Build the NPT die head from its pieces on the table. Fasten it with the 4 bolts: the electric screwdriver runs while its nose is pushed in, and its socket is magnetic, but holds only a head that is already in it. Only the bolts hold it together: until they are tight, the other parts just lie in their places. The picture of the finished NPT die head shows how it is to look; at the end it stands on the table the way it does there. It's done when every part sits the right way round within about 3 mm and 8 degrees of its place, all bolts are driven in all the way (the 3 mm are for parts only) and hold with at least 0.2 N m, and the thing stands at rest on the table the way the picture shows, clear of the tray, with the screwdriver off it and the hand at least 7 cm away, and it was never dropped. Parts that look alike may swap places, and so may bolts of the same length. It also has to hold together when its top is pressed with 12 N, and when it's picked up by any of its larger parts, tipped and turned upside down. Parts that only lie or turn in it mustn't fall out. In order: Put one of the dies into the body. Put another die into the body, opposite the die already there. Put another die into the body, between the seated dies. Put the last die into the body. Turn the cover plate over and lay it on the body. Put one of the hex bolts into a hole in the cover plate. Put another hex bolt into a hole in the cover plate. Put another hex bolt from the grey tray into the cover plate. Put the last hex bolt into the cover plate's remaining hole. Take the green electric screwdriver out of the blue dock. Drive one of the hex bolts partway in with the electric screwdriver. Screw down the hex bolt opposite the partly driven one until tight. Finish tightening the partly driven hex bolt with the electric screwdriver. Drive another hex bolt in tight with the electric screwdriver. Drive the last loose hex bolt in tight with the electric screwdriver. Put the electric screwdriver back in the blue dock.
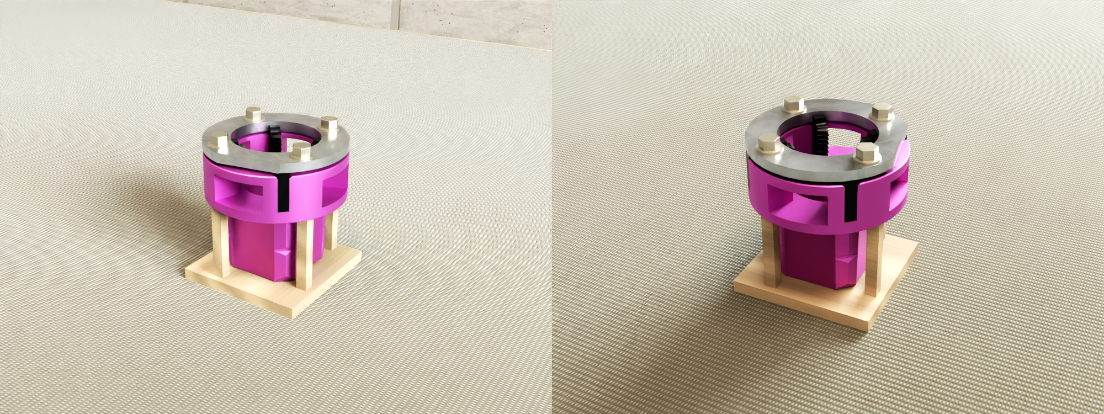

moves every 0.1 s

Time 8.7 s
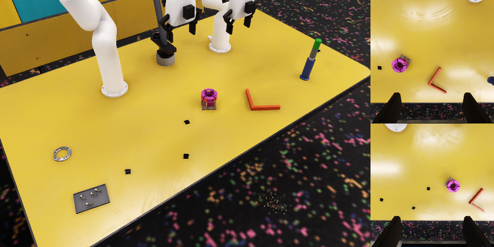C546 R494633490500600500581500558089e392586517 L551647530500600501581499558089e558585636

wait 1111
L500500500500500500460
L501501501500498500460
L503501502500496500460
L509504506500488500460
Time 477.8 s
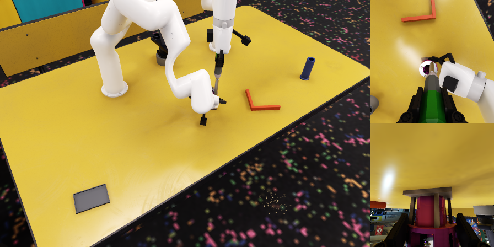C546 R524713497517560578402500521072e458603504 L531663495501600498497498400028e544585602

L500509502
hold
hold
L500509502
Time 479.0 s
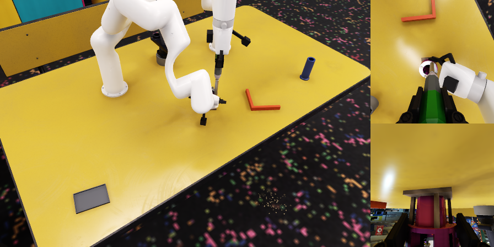C546 R524713497517560578402500521072e458603504 L531663495501600498497498400028e544585601

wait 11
L501508502
L500504501
L500498500
L500490499
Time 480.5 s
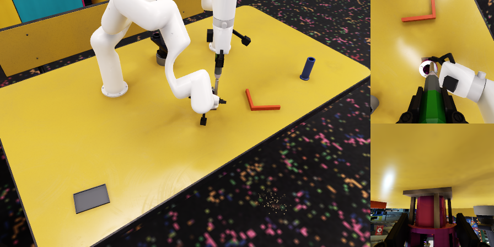C546 R524713497517560578402500521072e458603504 L531662495501600499497499400028e544585601

L498487501
L495484507
L491487514
L489493522
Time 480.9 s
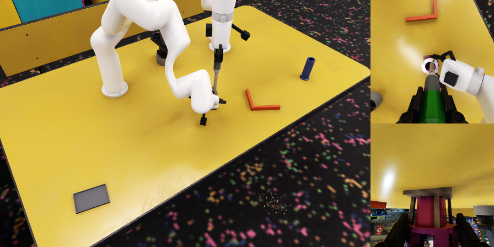C546 R524713497517560578402500521072e458603504 L530658497500600499497499400028e544585604

L490493519
L493497512
L498502505
hold
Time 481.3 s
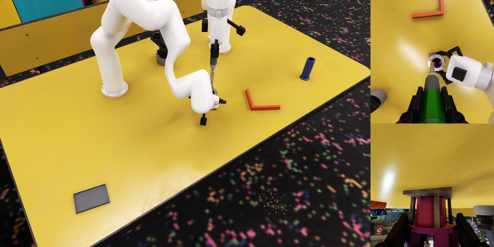C546 R524713497517560578402500521072e458603504 L526657503501600499496499400028e544584609

hold
L500499500
hold
hold
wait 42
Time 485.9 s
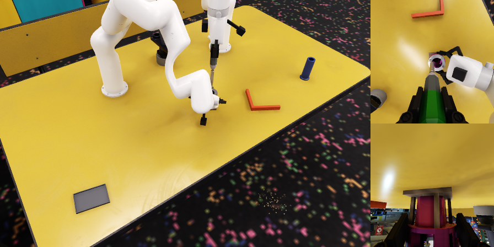C546 R524713497517560578402500521072e458603504 L526657503500600499496499400028e544584609

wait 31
L500499500500499500500
L500499500500498500500
L501499501500495500500
L503499501500492500500
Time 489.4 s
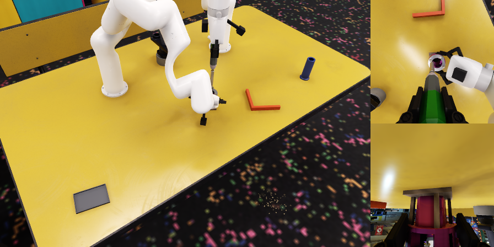C546 R524713497517560578402500521072e458603504 L526657504501600499500499400028e544584609

L504499502500490500500
L504500502500488500500
L503500502500489500500
L502501502500491500500
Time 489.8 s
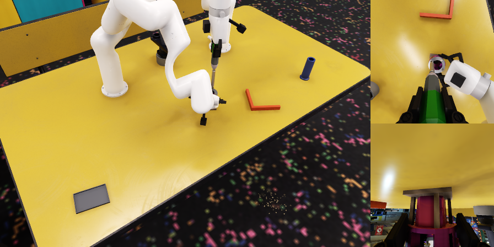C546 R524713497517560578402500521072e458603504 L528657504501600499515499401028e544584610

L501502501500495500500
L501503501500497500500
hold
hold
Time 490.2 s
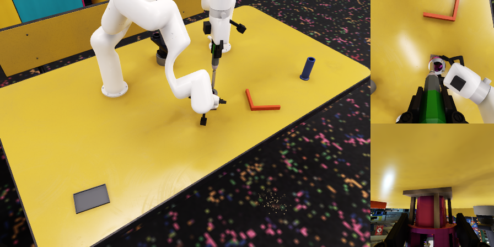C546 R524713497517560578402500521072e458603504 L528659505501600499521499402028e544584610

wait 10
L500500500
hold
L500501500
L500501500
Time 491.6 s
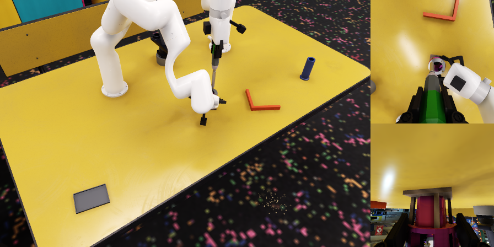C546 R524713497517560578402500521072e458603504 L528659505501600499520499402028e544584610

L500502500
L500502500
hold
L500501500
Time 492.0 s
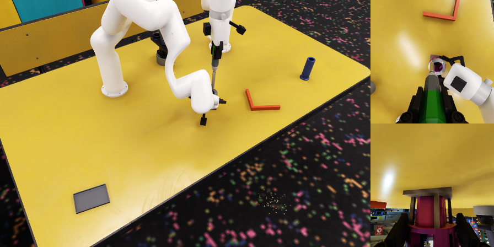C546 R524713497517560578402500521072e458603504 L528660505501600499520499402028e544584610

L500501500
L500502500
hold
L500500500
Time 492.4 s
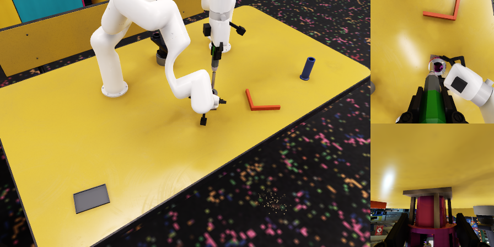C546 R524713497517560578402500521072e458603504 L528661505501600499520499402028e544584610

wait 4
L500501500
L500504500
L500506501
L500508501
L500508502
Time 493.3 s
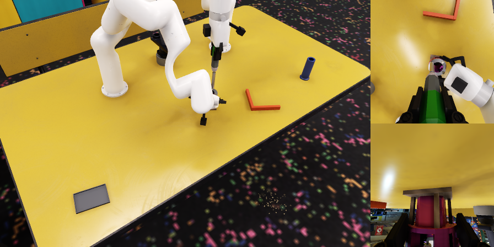C546 R524713497517560578402500521072e458603504 L528661505501600499520499402028e544584610

hold
L501507503
L501508503
hold
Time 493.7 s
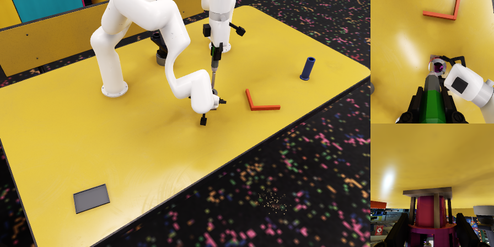C546 R524713497517560578402500521072e458603504 L528661505501600499520498402028e544583611

L500508502
L500508502
L500509502
hold
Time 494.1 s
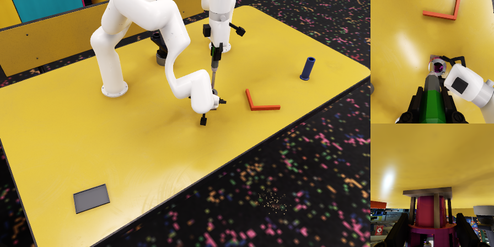C546 R524713497517560578402500521072e458603504 L528662505501600498520498402028e544583611

L501509502
L501509502
hold
L500509502
